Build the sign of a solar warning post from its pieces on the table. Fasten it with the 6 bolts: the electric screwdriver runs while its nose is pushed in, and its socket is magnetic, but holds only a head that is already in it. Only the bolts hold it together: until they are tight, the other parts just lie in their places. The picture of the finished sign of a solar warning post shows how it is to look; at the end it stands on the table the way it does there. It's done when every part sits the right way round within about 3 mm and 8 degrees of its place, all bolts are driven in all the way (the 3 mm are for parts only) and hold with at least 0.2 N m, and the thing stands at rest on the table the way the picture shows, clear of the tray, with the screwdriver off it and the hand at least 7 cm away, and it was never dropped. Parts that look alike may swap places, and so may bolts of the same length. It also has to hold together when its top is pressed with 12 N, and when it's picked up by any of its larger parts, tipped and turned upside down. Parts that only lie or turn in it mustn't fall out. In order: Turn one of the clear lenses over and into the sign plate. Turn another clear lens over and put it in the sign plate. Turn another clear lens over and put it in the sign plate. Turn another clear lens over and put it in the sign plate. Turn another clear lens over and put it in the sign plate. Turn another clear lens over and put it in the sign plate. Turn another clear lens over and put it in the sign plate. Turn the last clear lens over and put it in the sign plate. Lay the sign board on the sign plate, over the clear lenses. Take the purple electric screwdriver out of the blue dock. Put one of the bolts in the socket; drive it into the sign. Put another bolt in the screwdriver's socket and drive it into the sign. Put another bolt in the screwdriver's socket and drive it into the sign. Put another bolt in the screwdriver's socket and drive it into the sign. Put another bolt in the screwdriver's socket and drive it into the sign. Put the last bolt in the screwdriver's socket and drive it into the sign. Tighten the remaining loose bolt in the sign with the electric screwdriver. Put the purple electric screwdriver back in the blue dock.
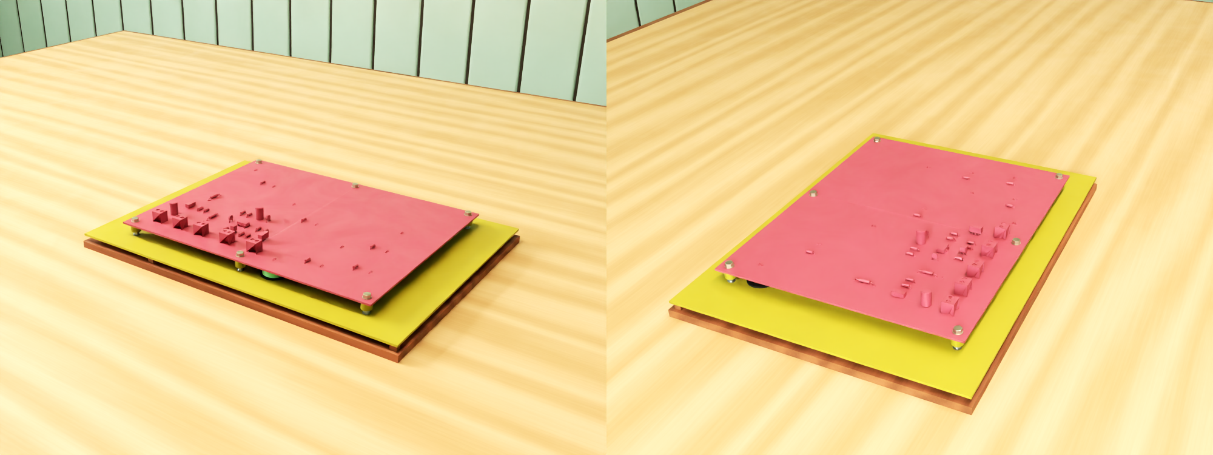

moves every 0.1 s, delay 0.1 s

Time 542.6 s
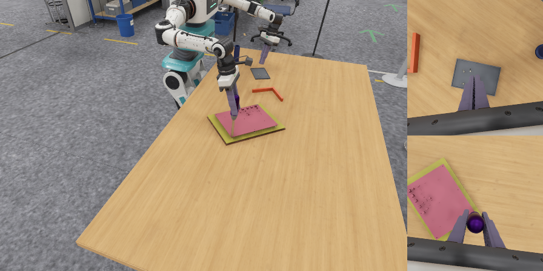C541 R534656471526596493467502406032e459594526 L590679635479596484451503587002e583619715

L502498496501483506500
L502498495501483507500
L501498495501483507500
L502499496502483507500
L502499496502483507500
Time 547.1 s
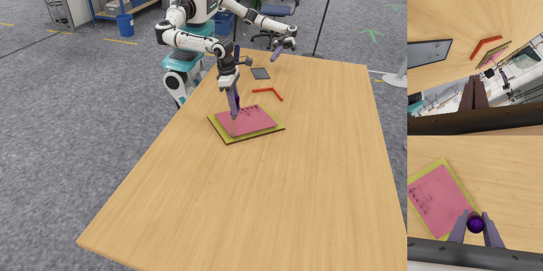C541 R534656471526596493467502406032e459595526 L599663614444537426566466433002e578630711

L503497496504491515500
L504498496505491515500
L503498495505491515500
L500498490504491514500
L492498477504492512500
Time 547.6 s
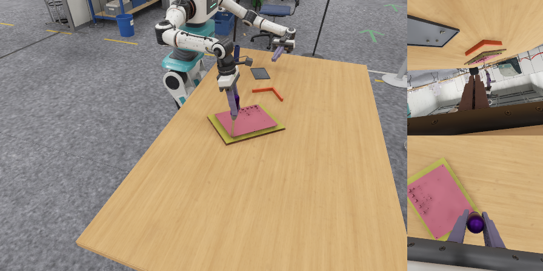C541 R534656471526596493467502406032e459595526 L601662611449528419583493445002e577633713

L486499468503494509500
L486499472
L490500481500499501500
L495501490e501498496
L498501495
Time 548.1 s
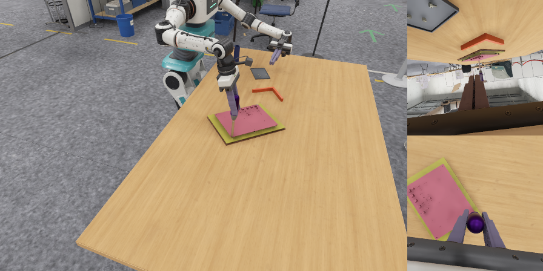C541 R534656471526596493467502406032e459594526 L595661599451526417586501449002e575635709

L500500498
hold
L500501499
hold
hold
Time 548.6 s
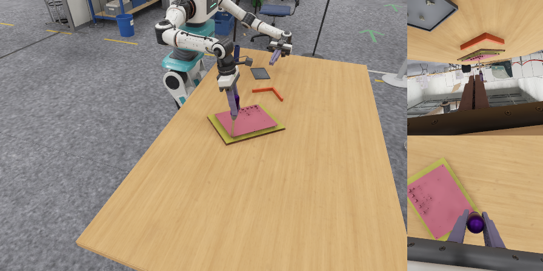C541 R534656471526596493467502406032e459594526 L595661598451526417586501449002e575635709

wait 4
R500504499
R500501499
R499498499
R499496500
R499490500
R500479501
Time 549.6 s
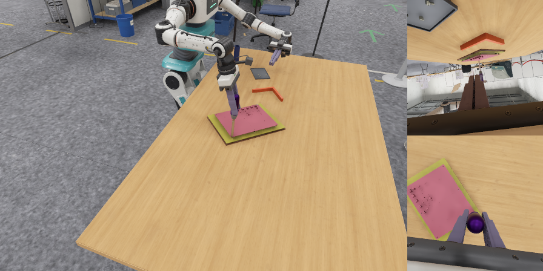C541 R534655471526596493467502406032e459594526 L595661598451526417586501449002e575635709

R504471508
R511472520
R516475531
R519482540
R521487544
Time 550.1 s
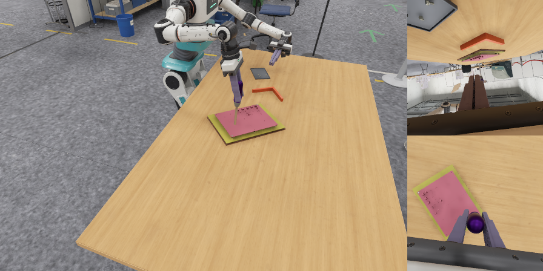C541 R539641481526596492467501406032e459592526 L595661598451526417586501449002e575635709

R522489544
R522489544
R522489544
R521489544e513495499
R521489544 Le500500500
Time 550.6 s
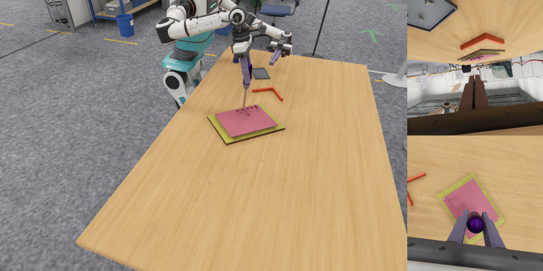C541 R551635506526596492467501406032e463591525 L595661598451526417586501449002e575634708

R521489544e520496500
R522489543
R522488543
R522489544
R523488544e530493504
